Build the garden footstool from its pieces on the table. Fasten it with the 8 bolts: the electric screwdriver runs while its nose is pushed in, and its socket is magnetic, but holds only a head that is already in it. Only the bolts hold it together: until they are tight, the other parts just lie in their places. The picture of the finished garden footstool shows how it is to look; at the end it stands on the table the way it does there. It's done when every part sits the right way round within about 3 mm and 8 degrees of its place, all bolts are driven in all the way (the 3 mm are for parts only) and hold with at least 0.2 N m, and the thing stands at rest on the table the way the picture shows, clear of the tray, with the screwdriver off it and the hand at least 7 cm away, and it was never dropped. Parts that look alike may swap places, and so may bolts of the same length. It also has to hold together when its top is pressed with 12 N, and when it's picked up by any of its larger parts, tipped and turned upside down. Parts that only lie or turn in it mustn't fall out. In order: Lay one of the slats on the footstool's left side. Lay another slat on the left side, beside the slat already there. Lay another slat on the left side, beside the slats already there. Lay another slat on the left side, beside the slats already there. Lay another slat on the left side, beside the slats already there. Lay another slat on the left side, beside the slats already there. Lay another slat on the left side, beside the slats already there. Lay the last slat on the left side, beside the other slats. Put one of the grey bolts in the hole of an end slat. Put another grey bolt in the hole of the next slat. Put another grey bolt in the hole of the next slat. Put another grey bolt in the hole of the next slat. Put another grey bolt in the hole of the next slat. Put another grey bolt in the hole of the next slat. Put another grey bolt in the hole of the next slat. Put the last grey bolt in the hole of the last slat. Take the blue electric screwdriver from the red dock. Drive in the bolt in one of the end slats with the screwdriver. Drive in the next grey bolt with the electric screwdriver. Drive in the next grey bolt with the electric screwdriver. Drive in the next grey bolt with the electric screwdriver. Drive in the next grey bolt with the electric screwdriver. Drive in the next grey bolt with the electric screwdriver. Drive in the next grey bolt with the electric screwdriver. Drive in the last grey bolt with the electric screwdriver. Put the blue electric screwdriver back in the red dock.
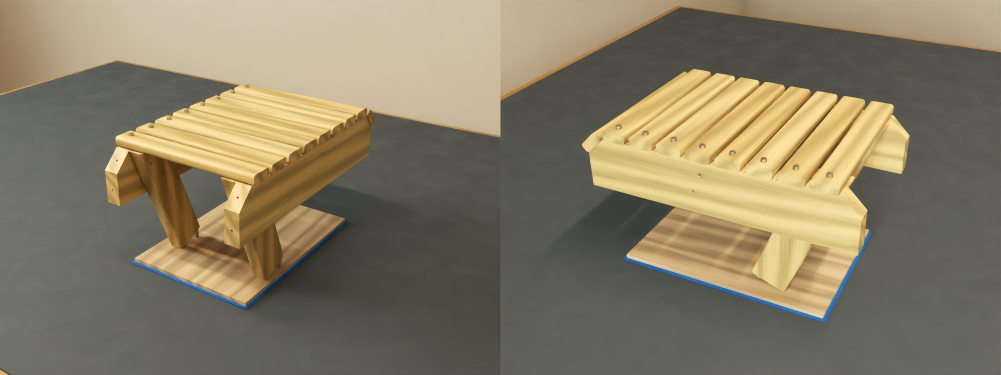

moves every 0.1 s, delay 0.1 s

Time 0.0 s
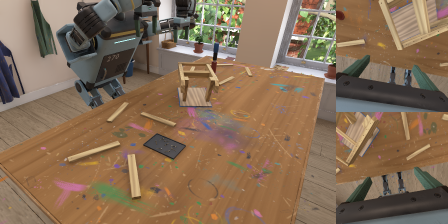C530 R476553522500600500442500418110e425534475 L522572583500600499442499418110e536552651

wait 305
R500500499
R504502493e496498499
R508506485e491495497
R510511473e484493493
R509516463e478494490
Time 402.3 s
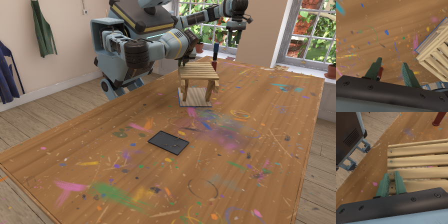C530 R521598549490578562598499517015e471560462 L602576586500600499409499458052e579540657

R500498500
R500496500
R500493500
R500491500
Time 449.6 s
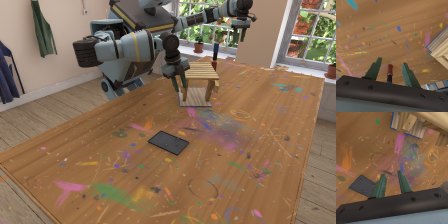C530 R517604465531595499583473549030e424558450 L613575602500600499409499458052e577544666

R497527454478496493500e481508502
R497528456479496494500
R497528456479497495500
R496531456480498495500
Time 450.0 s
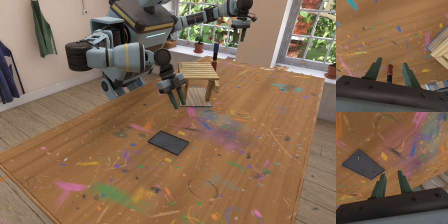C530 R516615444541587471578484561030e417562451 L613576602500600499409499458052e577543666

R497531456482498496500
R497531459484498497500
R497529466487499498500
R498526476491500498500e503509500
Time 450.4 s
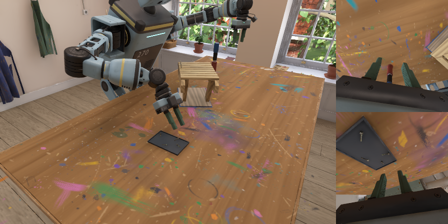C530 R515628426546574452575497566030e415568451 L613576602500600499409499458052e577543666

R499522486495500499500
R500514493
R500506498
hold
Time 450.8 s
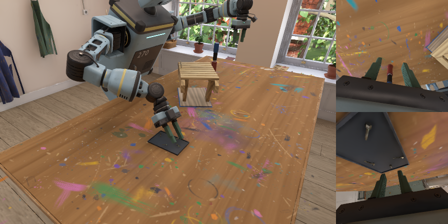C530 R514636420547571447575500566030e417570451 L614576602500600499409499458052e577543666

hold
hold
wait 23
R500500500500500500484
hold
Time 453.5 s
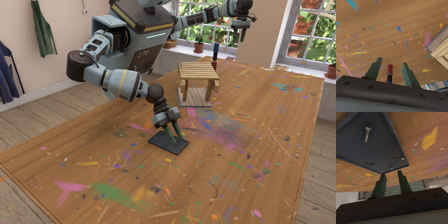C530 R514636420547571447575500566028e417570451 L614576602500600499409499458052e577543666

hold
hold
R500501500
R500502501
R500503502500500499500
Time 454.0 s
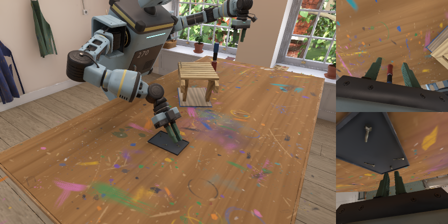C530 R514636420547571447575500566014e417570451 L614576602500600499409499458052e577543666

R501504501
R500505500
R500505500
R500505500
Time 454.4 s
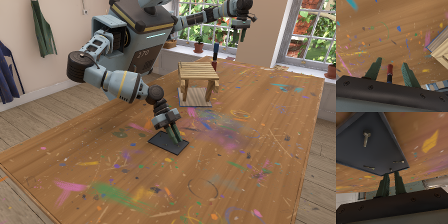C530 R514638420547570447575500566014e417571452 L614576602500600499409499458052e577543666

R500504500
R500503500
R500503500
R500503500
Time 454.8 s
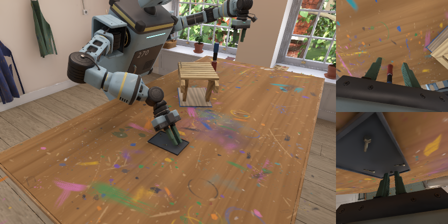C530 R514640420547570447575500566014e417572452 L614576602500600499409499458052e577543666

R500503500
R500504500500501501500
R500500500500500500500
hold
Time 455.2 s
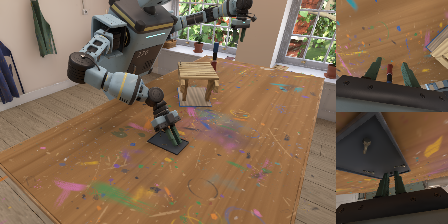C530 R514640421547570446575500566014e418572452 L613576602500600499409499458052e577543666

hold
hold
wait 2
R500500500501501501486
hold
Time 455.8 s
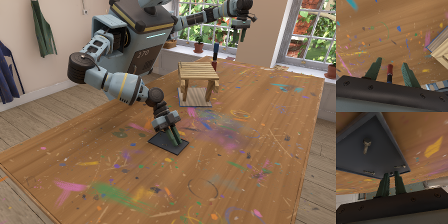C530 R514640420547570447575500566014e418572452 L614576602500600499409499458052e577543666

R500500500500500500500
hold
hold
hold
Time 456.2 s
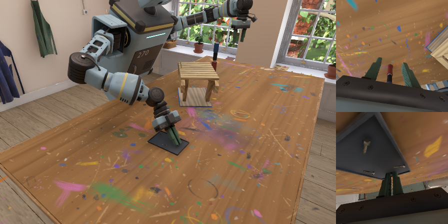C530 R514640420547571447575500566006e418572452 L614576602500600499409499458052e577543666

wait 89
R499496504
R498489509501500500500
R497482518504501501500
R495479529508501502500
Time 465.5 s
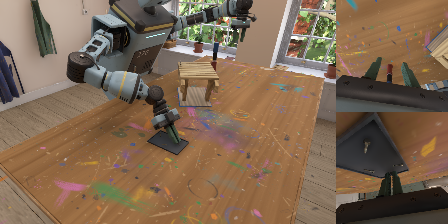C530 R514637423546571448576499565006e416571452 L614576602500600499409499458052e577543666

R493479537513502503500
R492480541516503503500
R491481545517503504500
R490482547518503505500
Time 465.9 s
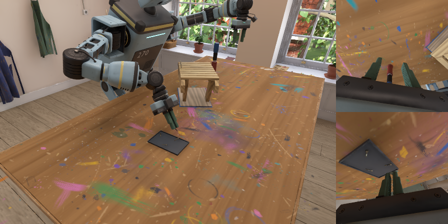C530 R510628440542582461578489562007e413567452 L614576602500600499409499458052e577543666

R491482549519504506500e502489499
R491482549520505506500
R492482549520505507500
R491484550521505509500
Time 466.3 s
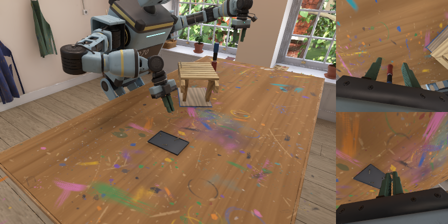C530 R506620461533593483583480552006e414563451 L614576602500600499409499458052e577542666

R492482550521505509500
R493481550521505509500e516492497
R494480551520506510500 Le500503499
R496477552520506511500
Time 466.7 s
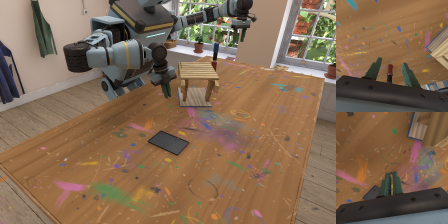C530 R502613482520597510589478539006e420560450 L613576602500600499409499458052e577544666

R499476551519505512500
R503479550518505512500
R508480549517505512500
R513480547517505512500
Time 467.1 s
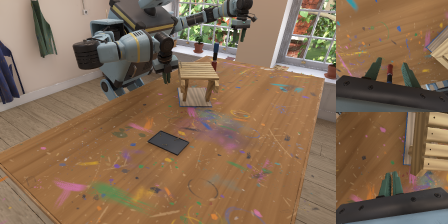C530 R502603504505594535595485527006e434558450 L614576602500600499409500458052e577543666

R519481543516504511500
R527483539514504511500
R529487534511503510500
R526491528509502507500
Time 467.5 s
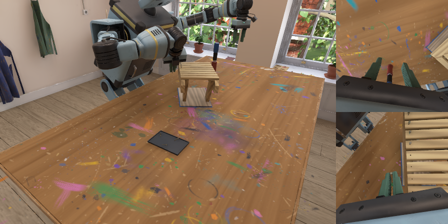C530 R512595522492583555598497519006e453559454 L613576602500600499409500458052e577543666

R521495520506502505500
R516499514504501503500
R511502509502501501500
R507505505
